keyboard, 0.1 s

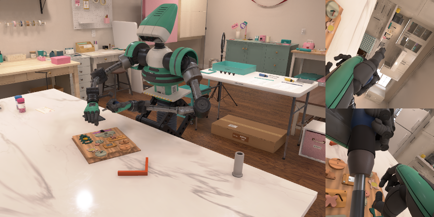R -341 610 1408, 11 94 -32, 11 -34 -94, 3, tips 18 34 106, 19 60 108, 7 44 74, -10 40 66, -21 39 59. L -274 442 1411, -67 -73 -13, 46 -54 71, 0, tips 66 -95 79, 22 -38 75, 5 -37 74, -11 -31 69, -28 -40 73. Base. Camera 713, 1 34 94, 100 -2 0

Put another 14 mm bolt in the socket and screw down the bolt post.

R> a9 r2 w20 i1 l1 x1
